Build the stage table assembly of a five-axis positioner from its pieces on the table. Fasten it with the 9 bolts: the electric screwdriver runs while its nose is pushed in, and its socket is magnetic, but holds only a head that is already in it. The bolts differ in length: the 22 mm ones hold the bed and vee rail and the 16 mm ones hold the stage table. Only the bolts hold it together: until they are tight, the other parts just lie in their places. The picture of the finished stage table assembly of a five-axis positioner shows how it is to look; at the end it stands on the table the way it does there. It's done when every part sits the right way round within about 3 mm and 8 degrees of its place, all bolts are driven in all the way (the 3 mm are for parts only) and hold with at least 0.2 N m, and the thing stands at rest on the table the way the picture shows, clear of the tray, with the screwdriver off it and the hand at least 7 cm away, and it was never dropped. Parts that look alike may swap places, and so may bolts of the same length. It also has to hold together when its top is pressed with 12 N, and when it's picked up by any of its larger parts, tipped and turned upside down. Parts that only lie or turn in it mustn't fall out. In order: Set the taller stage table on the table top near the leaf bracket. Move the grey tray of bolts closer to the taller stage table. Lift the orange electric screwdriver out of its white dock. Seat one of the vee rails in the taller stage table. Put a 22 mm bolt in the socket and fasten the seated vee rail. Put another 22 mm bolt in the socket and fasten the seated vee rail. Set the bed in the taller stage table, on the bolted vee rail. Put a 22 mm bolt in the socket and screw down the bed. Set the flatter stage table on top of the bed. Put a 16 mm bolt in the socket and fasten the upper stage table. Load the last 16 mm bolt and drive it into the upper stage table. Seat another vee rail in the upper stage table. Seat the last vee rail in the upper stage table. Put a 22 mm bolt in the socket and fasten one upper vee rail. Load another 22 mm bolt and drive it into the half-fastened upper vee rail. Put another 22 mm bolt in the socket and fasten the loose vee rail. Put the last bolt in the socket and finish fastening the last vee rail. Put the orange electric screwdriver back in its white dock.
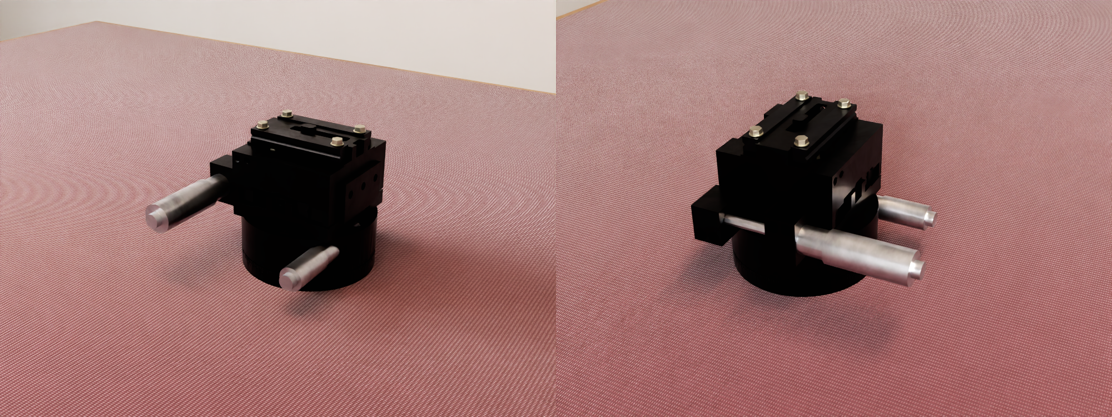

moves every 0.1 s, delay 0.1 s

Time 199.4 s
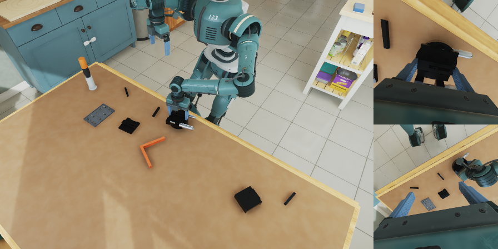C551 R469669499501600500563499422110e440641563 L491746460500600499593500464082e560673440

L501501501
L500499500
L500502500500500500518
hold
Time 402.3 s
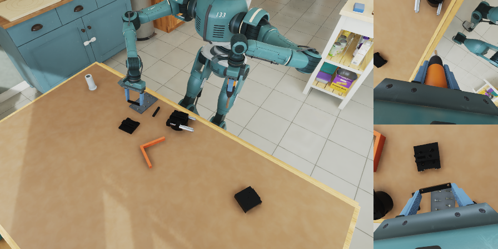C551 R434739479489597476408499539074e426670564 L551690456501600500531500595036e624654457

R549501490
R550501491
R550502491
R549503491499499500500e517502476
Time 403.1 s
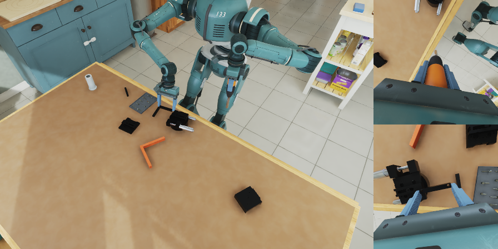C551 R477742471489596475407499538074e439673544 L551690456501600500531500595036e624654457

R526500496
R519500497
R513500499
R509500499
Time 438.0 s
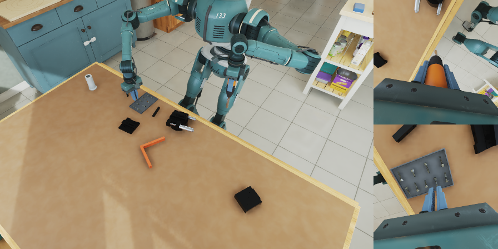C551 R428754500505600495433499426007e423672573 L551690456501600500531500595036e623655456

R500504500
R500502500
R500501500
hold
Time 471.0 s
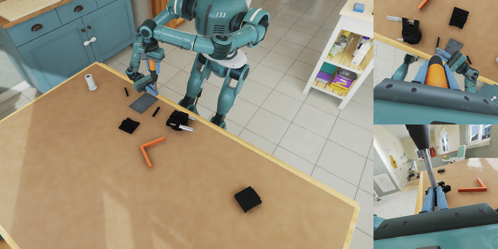C551 R462726483568503427427500432012e434705594 L461690483500600501410500543036e534646467

hold
hold
hold
R496500505
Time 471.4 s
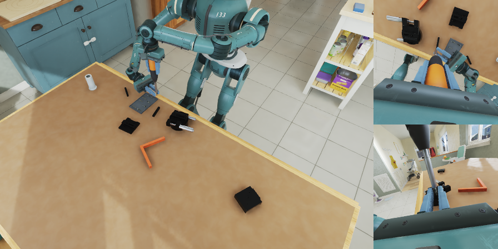C551 R462726483568503427427500432013e434705594 L461690483500600501410500543036e534646467

R490500512
R485501517505502498500
R482503520513503495500
R486507517522505492500 L503499499500503500500
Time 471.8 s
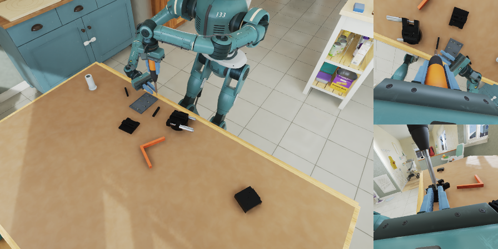C551 R457727488567505426426505433013e433704599 L461690483500600501410499543036e534646467

R491509511530507490500 L508499496500508500500
R494510507534508489500 L515502491500516500500
R494510506534509488503 L523506487500524500500
R494510506534512488500 L529510484500530500500
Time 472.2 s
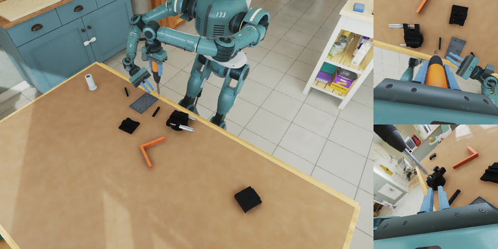C551 R453731493561532428424548457016e425690603 L467692479500600501422500563036e540648462

R495511507534514489496e486466494 L532512483500534500500
R494511507533516490500 L534512481500536500500e534506480
R494511507532518491500 L535512480500536499500
R495510507531520492500 L534512481500536499500
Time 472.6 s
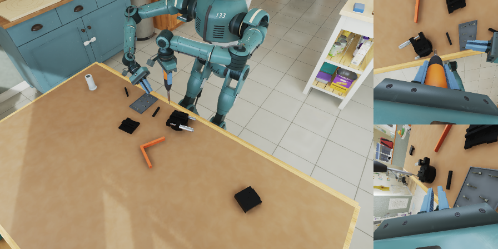C551 R451735495553555435427568498012e421679601 L480697473500600500458500591036e551650455

R495510507530522492500 L533513482500536500500
R495511506529524493500 L529511484501531500500
R495512506528525495503 L523508487501525499500
R495511506527527496500 L517506491500519499500
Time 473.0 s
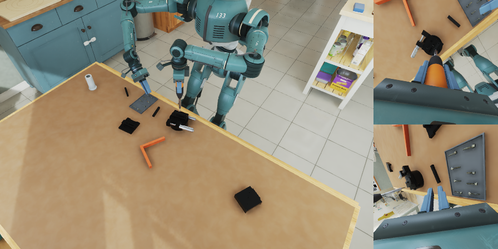C551 R448740498540576449443565551012e419666594 L493702465501600501506499600036e566654449

R494510507526529497494e502475474 L512504494500514500500
R494510507524530499500e503486477 L508502496500509500500
R495511506523531501500e503494479 L505501498500505500500
R495512506521532502500e504500480 L503500498500503500500
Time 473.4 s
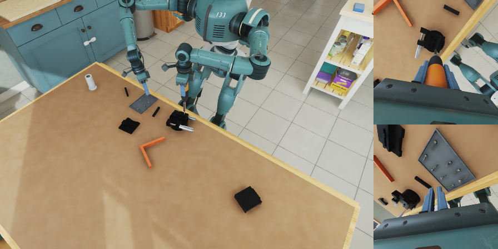C551 R446745501524591467475539589008e419656584 L498704463501600500525499597036e572655448

R495511506519533504500 L502499498500502500500
R495511507518533506500e505502478 L501499499500501500500
R495509506516533507500 L500497500
R496512507514530507500
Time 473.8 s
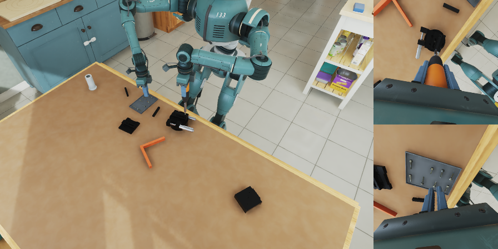C551 R443749503505599487520512597008e421655574 L499704462501600500528499596036e573656448

R497511505511525506500
R497507504508519505500
R498505503506513503500
R499505501504508502500
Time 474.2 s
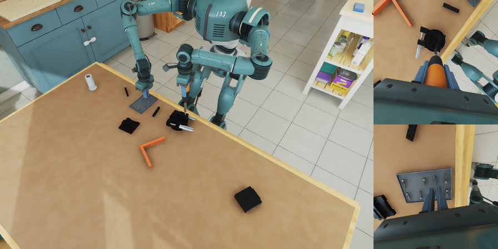C551 R441754506495600502551501586008e425656565 L499705462501600500528499596036e573655448

R500506500502504501500
R500505501
R500503501500501500500
hold
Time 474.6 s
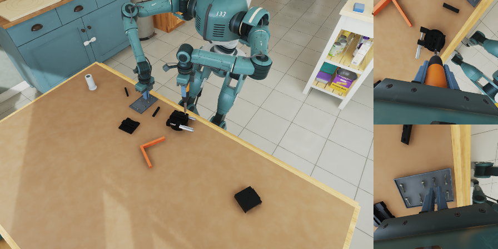C551 R441756506494600505557499582008e426658563 L499704462501600500528499596036e573655448

hold
hold
hold
hold
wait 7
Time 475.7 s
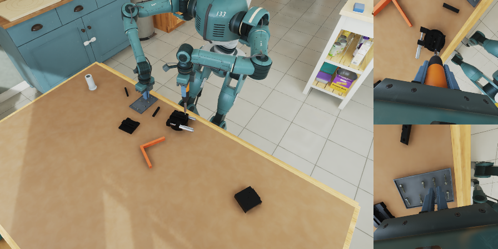C551 R441756506494600505557499582008e426658563 L499704462501600500528499596036e573655448

hold
hold
hold
hold
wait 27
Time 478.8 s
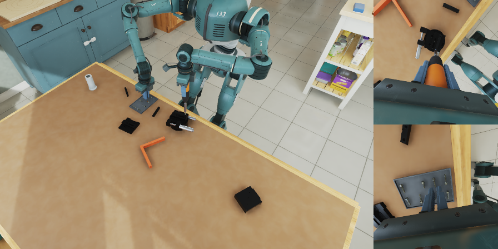C551 R441756506494600505557499582008e426658563 L499704462501600500528499596036e573655448

hold
hold
hold
hold
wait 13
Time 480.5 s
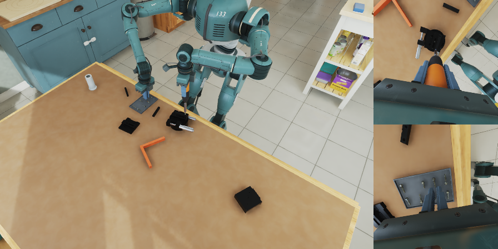C551 R441756506494600505557499582008e426658563 L499704462501600500528499596036e573655448

hold
hold
hold
hold
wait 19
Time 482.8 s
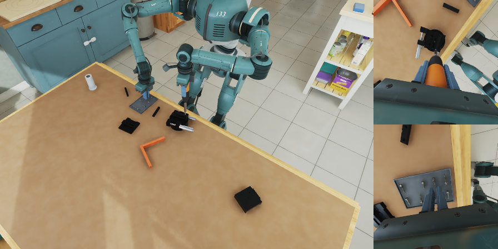C551 R441756506494600505557499582008e426658563 L499704462501600500528499596036e573655448

hold
hold
hold
hold
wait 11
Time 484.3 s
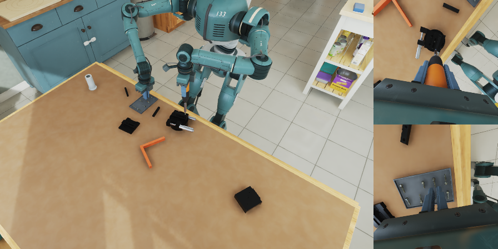C551 R441756506494600505557499582008e426658563 L499704462501600500528499596036e573655448

hold
hold
hold
hold
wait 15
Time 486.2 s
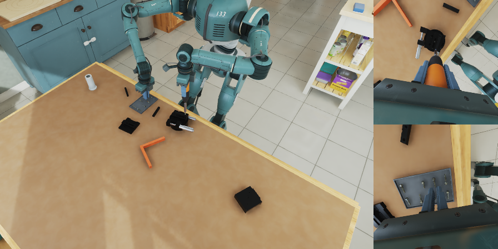C551 R441756506494600505557499582008e426658563 L499704462501600500528499596036e573655448

hold
hold
hold
hold
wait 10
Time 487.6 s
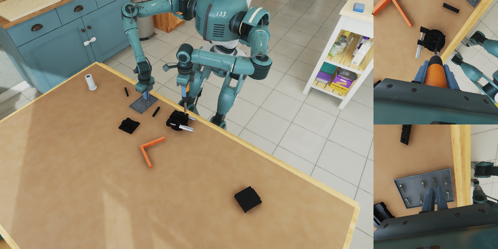C551 R441756506494600505557499582008e426658563 L499704462501600500528499596036e573655448

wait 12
L500499500
L500500500
L500501500
L501501500
L501501500
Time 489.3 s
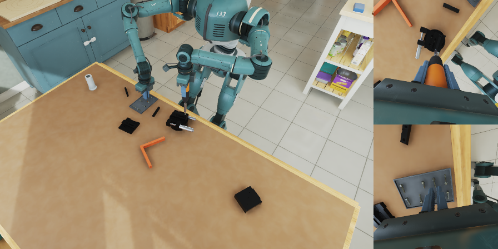C551 R441756506494600505557499582008e426658563 L499705462501600500528499596036e573655448

L501502500
L500503500
L500503500
L500503500
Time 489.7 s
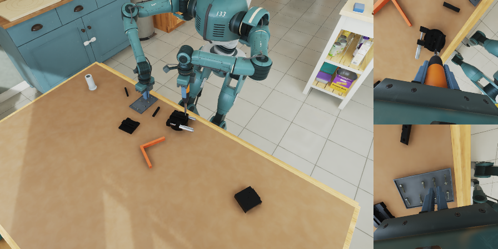C551 R441756506494600505557499582008e426658563 L499706462501600500528499596036e573656448

L500504500
L500504500
L500504500
L500504500
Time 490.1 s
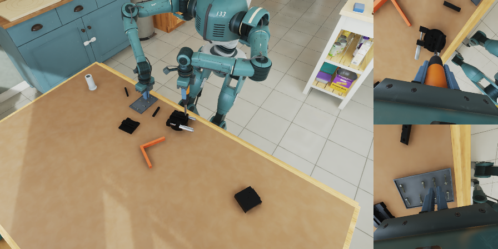C551 R441756506494600505557499582008e426658563 L499708462501600500528499596036e573657448

L500503500
L500499500
hold
hold
hold
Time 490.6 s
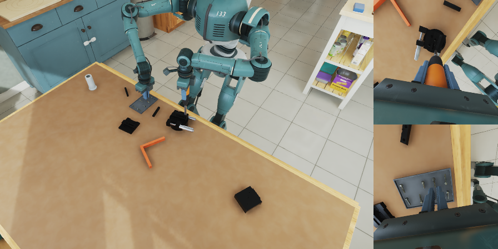C551 R441756506494600505557499582008e426658563 L499709462501600501528499596036e573658448

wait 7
L500501500
L500503500
L500505500
hold
L500504499
L500505499
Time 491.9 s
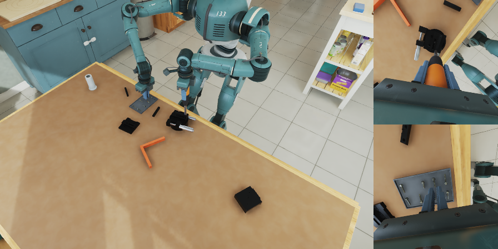C551 R441756506494600505557500582008e426658563 L499710462501600501528499596036e573658448

hold
hold
L501505500
hold
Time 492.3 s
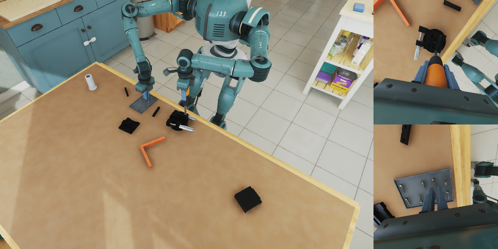C551 R441756506494600505557500582008e426658563 L499710462501600501528499596036e573658448

hold
L500505500
L500506500
hold
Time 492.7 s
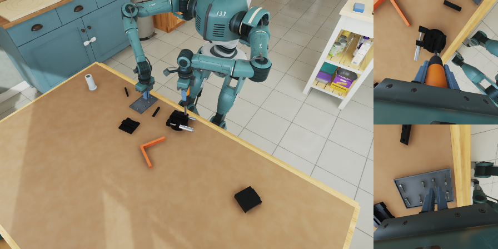C551 R441756506494600505557500582008e426658563 L499711462501600500528499596036e573658448

L500505499
hold
L500505499
L500506500
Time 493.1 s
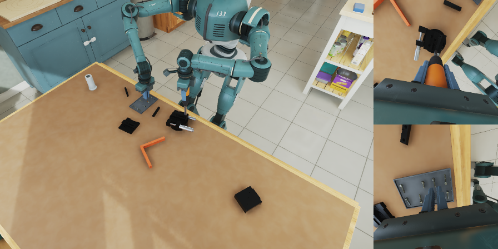C551 R441756506494600505557500582008e426658563 L499711462501600501528499596036e573658448

hold
hold
hold
hold
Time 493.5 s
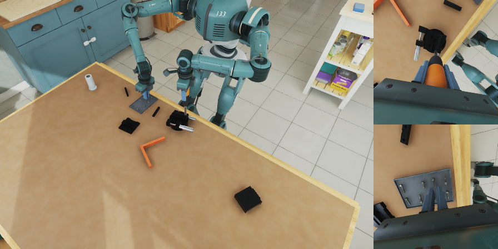C551 R441756506494600505557500582008e426658563 L499711462501600501528499596036e573658448

hold
L500506499
hold
hold
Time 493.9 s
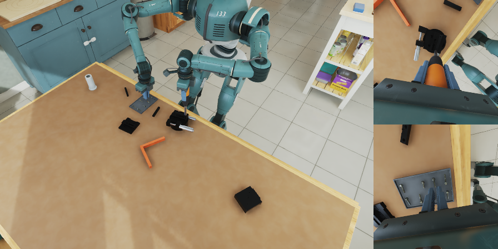C551 R441756506494600505557500582008e426658563 L499711462501600501528499596036e573658448

hold
L500506500
hold
hold
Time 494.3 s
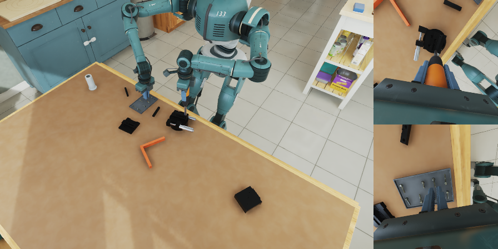C551 R441756506494600505557500582008e426658563 L499711462501600501528499596036e573659448

hold
hold
L501506499
hold
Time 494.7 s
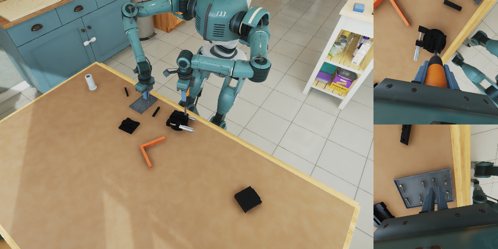C551 R441756506494600505557500582008e426658563 L499712462501600501528499596036e573659448

hold
L500506500
hold
hold
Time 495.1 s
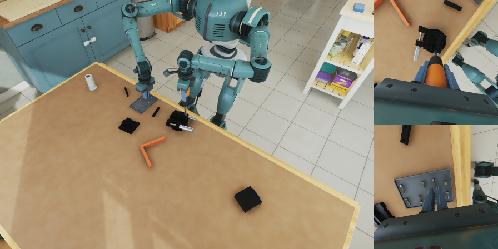C551 R441756506494600505557500582008e426658563 L499712462501600500528499596036e573659448

hold
hold
L500506499
hold
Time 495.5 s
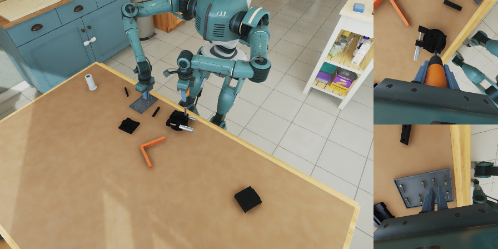C551 R441756506494600505557500582008e426658563 L499712462501600501528499596036e573659448

hold
hold
hold
L500506500
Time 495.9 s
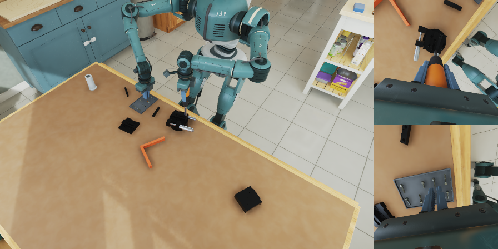C551 R441756506494600505557500582008e426658563 L499712462501600501528499596036e573659448

hold
hold
hold
hold
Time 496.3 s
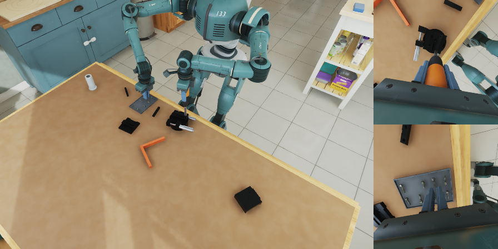C551 R441756506494600505557500582008e426658563 L499712462501600500528499596035e573659448

hold
hold
Le500535503
hold
hold
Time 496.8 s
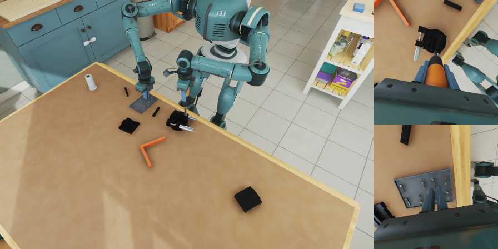C551 R441756506494600505557500582008e426658563 L499712462501600500528500596035e573664448

hold
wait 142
R499501500 L500504499
R496504502500502500500 L500497499
R494507504500503499500 L500491499
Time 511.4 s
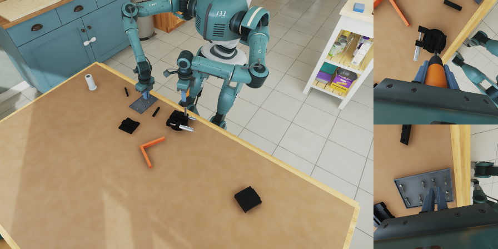C551 R441756506494600505557500582008e426658563 L499712462501600501528499596035e573667448

R494507504500503499500 L500489500
R496506502 L499486500
R499506501500501500500 L499489501
R500505501 L500493500
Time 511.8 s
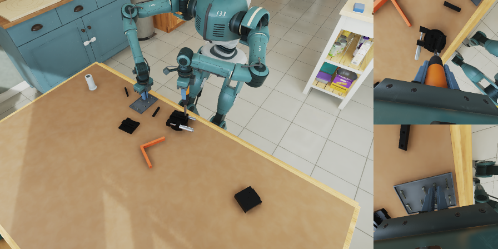C551 R439759507495600505560499580008e425660564 L499708462501600500528499596035e572665448

R500503500 L500495500
R500502500 L500496500
hold
hold
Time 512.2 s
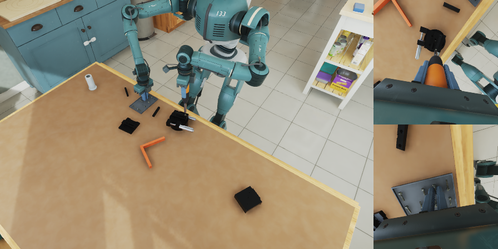C551 R439760507495600505560499580008e425661563 L499706462501600500528499596035e572664448

R500501501500500500492
hold
hold
R500501500
